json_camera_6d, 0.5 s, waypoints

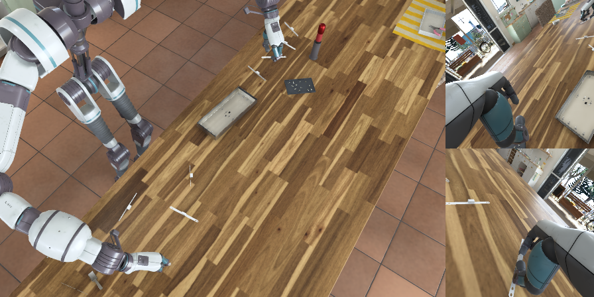R -268 458 1401, -1 52 86, 100 -1 1, 4, tips 24 40 133, 27 74 135, 9 55 79. L 216 -422 1635, 0 51 86, -42 -78 46, 17, tips 24 -32 134, 25 -85 135, 8 -54 93. Base. Camera 1469, 0 -51 -86
{"right": {"position": [-0.268, 0.458, 1.401], "rotation": [-0.015, -0.856, 0.517, 1.000, -0.010, 0.013], "gripper": 0.004, "thumb": [0.024, 0.040, 0.133], "index": [0.027, 0.074, 0.135], "middle": [0.009, 0.055, 0.079]}, "left": {"position": [0.216, -0.422, 1.635], "rotation": [-0.906, 0.363, -0.219, -0.423, -0.779, 0.462], "gripper": 0.017, "thumb": [0.024, -0.032, 0.134], "index": [0.025, -0.085, 0.135], "middle": [0.008, -0.054, 0.093]}, "base": [0.000, 0.000, 0.000]}

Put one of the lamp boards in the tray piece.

{"right": {"position": [-0.269, 0.450, 1.385], "rotation": [-0.016, -0.860, 0.510, 1.000, -0.015, 0.006], "gripper": 0.000, "thumb": [0.024, 0.044, 0.132], "index": [0.027, 0.072, 0.134], "middle": [0.009, 0.056, 0.079]}, "left": {"position": [0.216, -0.422, 1.635], "rotation": [-0.902, 0.370, -0.223, -0.432, -0.776, 0.460], "gripper": 0.019, "thumb": [0.024, -0.032, 0.133], "index": [0.025, -0.085, 0.135], "middle": [0.008, -0.054, 0.093]}, "base": [0.000, 0.000, 0.000]}
